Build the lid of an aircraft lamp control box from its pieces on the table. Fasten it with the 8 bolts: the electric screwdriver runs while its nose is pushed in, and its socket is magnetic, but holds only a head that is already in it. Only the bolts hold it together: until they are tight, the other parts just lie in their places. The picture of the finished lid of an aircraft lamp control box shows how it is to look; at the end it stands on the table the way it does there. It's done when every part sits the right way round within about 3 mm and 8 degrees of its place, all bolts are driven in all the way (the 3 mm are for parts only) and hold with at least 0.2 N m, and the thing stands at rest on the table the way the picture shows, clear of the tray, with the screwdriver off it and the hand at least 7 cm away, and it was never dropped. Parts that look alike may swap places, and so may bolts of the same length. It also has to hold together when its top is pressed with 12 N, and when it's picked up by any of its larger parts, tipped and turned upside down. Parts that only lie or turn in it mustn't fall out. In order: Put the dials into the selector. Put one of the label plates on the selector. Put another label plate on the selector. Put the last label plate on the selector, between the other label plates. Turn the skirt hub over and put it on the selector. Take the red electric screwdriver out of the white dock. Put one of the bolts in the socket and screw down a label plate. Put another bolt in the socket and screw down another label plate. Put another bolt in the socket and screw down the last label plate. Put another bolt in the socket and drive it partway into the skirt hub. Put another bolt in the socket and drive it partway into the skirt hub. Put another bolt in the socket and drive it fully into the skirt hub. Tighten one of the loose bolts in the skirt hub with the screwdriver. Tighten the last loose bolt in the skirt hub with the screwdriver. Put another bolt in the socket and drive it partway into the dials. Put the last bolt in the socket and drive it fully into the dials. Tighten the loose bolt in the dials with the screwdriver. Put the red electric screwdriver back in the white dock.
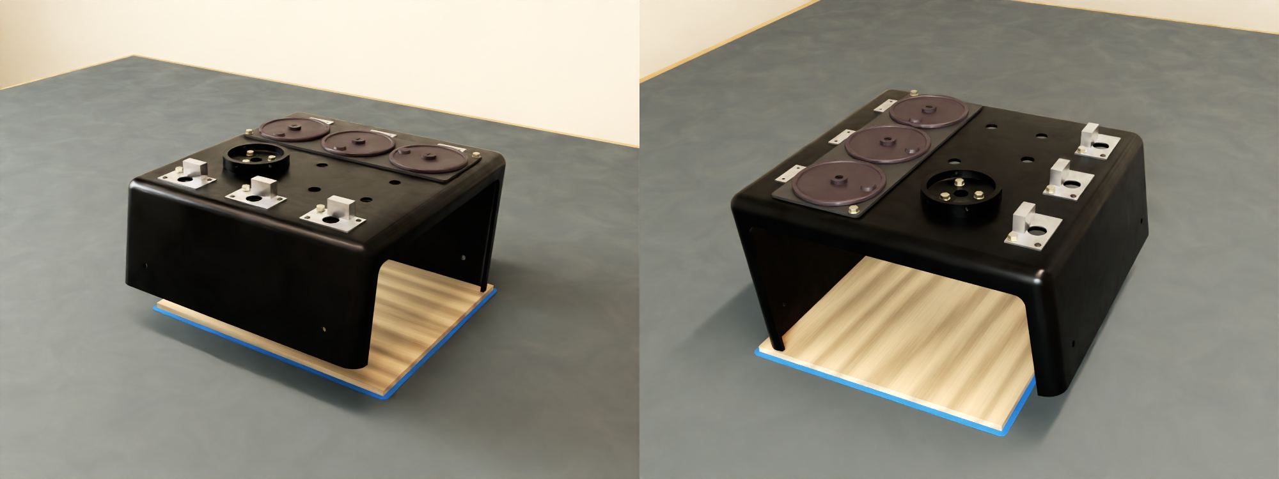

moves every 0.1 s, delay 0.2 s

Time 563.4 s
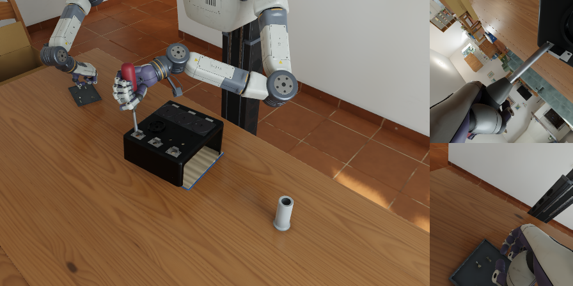C541 R366705574488598513573500568002t518534606i519560608m506543574r490540566l479539560e377624617 L436643453478505403595479478000t536442606i519466573m505465574r491470572l479472570e547654490

L500500498
L501500498
L502499498
L503499499
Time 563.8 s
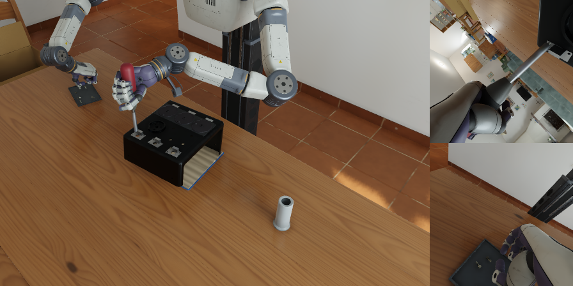C541 R366705574488598513573500568002t518534606i519560608m506543574r490540566l479539560e377624617 L435643452478506403595479477000t535442606i519466573m505465574r491470572l479472570e547654490

L503500500
hold
hold
L501500500
